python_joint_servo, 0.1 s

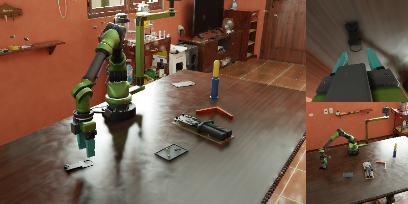R joints 47 40 -23 90 1 63 15, 209 -421 58, 0 1 -100, -95 33 0, 60. Camera 1021 -1156 658, -54 76 -36, 82 58 1
arm.servo_j([0.828, 0.692, -0.404, 1.577, 0.021, 1.106, 0.266])
arm.gripper.move(0.060)

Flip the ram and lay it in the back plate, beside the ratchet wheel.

arm.servo_j([0.882, 0.753, -0.403, 1.465, 0.011, 1.157, 0.226])
arm.gripper.move(0.057)
